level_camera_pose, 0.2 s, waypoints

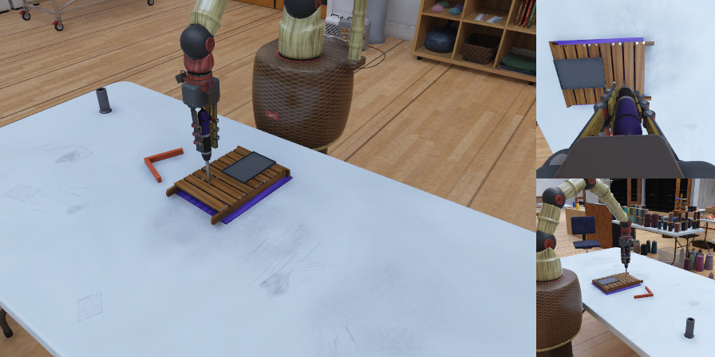R -173 650 1095, 0 100 -3, -65 -3 -76, 29. Base. Camera 828, 0 58 82, 100 0 0
R457662524500600497435497424029 B500500500

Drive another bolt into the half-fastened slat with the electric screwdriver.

R457663524500600497435497424000
